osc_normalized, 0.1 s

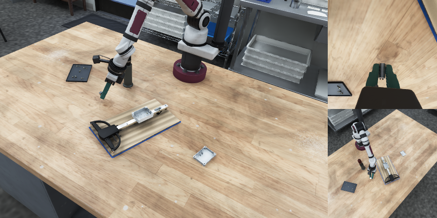R 419 -206 796, 16 -37 -92, 91 41 0, 14. Camera 1030 378 1448, -68 -33 -66, -50 86 8

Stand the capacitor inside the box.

[0.004, 0.002, 0.009, 0.128, 0.046, -0.077, 0.75]
